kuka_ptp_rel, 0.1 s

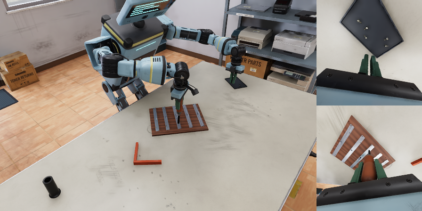R joints 134 31 -109 79 113 -83 30, 577 -182 165, -12 9 -99, 25 -96 -11, 31. L joints 96 53 -69 74 84 -83 -70, 588 391 43, 3 -16 -99, 100 2 3, 8. Torso joints 371. Base. Camera 1163 -927 851, -57 58 -59, 74 67 -5

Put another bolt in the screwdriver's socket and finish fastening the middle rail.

R: PTP_REL {A1 0.00, A2 0.02, A3 0.01, A4 0.02, A5 -0.02, A6 0.06, A7 0.03}
R: GRIP(0.0)
L: PTP_REL {A1 0.67, A2 -0.97, A3 -0.47, A4 -2.54, A5 -1.07, A6 -0.59, A7 -9.11}
L: GRIP(8.8)
